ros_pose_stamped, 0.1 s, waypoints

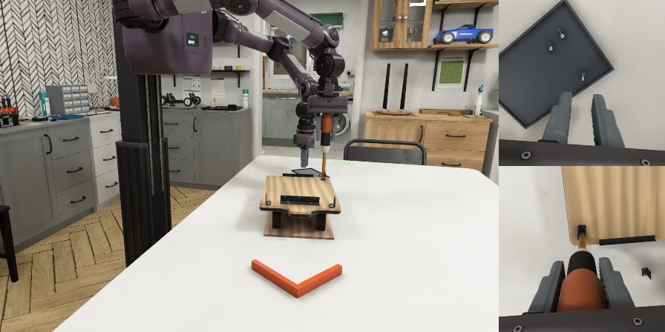R 561 31 214, 0 -2 -100, -95 -30 0, 34. L 430 298 57, 0 0 -100, 3 -100 0, 20. Base. Camera 778 -1045 395, -39 89 -25, 92 40 1
right_pose: {position: {x: 0.5614, y: 0.0310, z: 0.2142}, orientation: {x: 0.806, y: -0.592, z: 0.005, w: 0.006}}
right_gripper: {position: 0.0344}
left_pose: {position: {x: 0.4304, y: 0.2982, z: 0.0572}, orientation: {x: 1.000, y: 0.016, z: 0.000, w: 0.001}}
left_gripper: {position: 0.0201}
base: {forward: 0.0000, left: 0.0000, turn_left: 0.000}

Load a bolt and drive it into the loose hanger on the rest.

right_pose: {position: {x: 0.5607, y: 0.0312, z: 0.2326}, orientation: {x: 0.805, y: -0.593, z: 0.004, w: 0.003}}
right_gripper: {position: 0.0004}
left_pose: {position: {x: 0.4299, y: 0.2974, z: 0.0581}, orientation: {x: 1.000, y: 0.013, z: 0.003, w: 0.007}}
base: {forward: -0.0001, left: -0.0003, turn_left: 0.001}
